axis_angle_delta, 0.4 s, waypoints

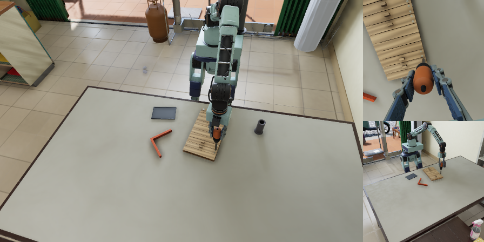R 639 102 173, 1 1 -100, 15 99 1, 37. Base. Camera 1201 130 1025, -57 -20 -80, -23 97 -8

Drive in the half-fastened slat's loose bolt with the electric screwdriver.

position: -1.0 0.0 -0.2; rotation: -0.94 0.30 -0.18 0.1; gripper: 2.7
base: 0.0 0.0 0.0
